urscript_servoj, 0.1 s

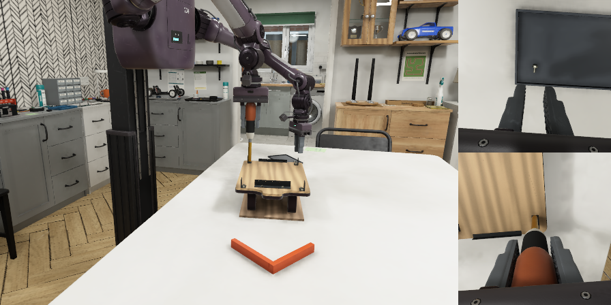R joints 105 14 -121 106 -60 7 73, 414 -35 218, 1 -1 -100, -96 -28 0, 35. L joints 65 48 -96 69 -61 -7 152, 503 341 57, 0 -1 -100, -67 74 -1, 20. Torso joints 832. Base. Camera 778 -1045 395, -39 89 -25, 92 40 1
servoj([1.8406, 0.2397, -2.1132, 1.8421, -1.0557, 0.1225, 1.2813]) # right
rq_move(175) # right
servoj([1.1372, 0.8376, -1.6687, 1.2117, -1.0678, -0.1211, 2.6583]) # left
rq_move(209) # left
set_torso([0.832])
set_base([0.000, 0.000, 0.0000])

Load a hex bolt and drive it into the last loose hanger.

servoj([1.8358, 0.2348, -2.1146, 1.8333, -1.0540, 0.1219, 1.2787]) # right
rq_move(254) # right
set_base([0.000, 0.000, -0.0002])
